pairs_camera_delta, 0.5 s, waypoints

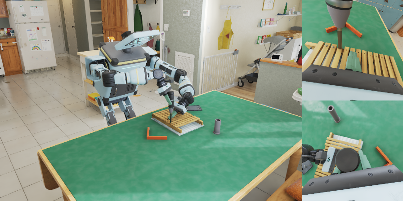R 136 10 1581, 47 88 11, -45 34 -83, 36. L 133 123 1682, -68 68 -26, -59 -30 75, 0. Base. Camera 804, 0 -93 -37

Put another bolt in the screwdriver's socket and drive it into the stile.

R: position x=+0 y=+9 z=+2 rotation rx=+0.1 ry=-0.1 rz=+0.4 grip=-10 | L: position x=+0 y=+1 z=+0 rotation rx=+0.1 ry=+0.0 rz=+0.0 | base forward=+0 left=+0 turn_left=+0.0
